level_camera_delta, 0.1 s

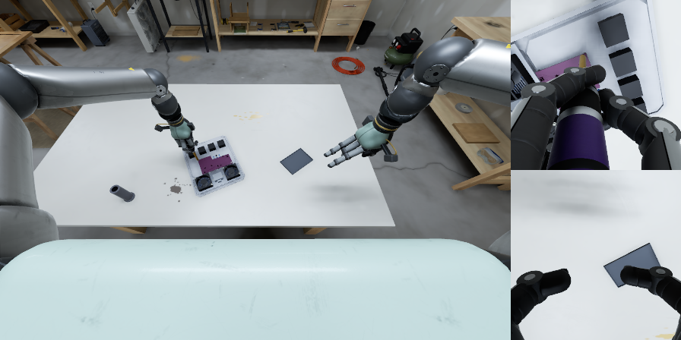R 341 482 326, 0 100 -1, -99 0 -17, 40, tips 0 -30 129, 23 103 129, 0 28 131, -23 96 135. L -291 609 484, 3 100 6, 1 -6 100, 24, tips 0 9 144, 23 -1 147, 0 -33 146, -23 10 140. Base. Head 0 60. Camera 749, 0 87 50, 100 0 0

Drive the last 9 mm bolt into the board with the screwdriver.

R500500500t500501500i500500500m500500500r500504496 L500500502500500500485t500483491i500501500m500527491r500501500 B500500500
